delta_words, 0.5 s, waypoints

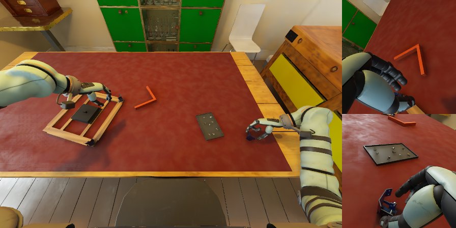R 393 509 217, -34 86 -38, -74 0 67, 24, tips 12 14 104, 12 64 106, 6 36 62. L -275 369 303, 0 100 0, -57 0 -82, 19, tips 13 -23 105, 18 -55 105, 4 -56 105. Base. Head 0 46. Camera 540, 0 84 55, 100 0 0

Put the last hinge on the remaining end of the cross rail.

R left 6 down 17 near 5 tipaway 0 open 1t500500500i500500500m500501499 L right 0 tipaway 0t500500500 E499500
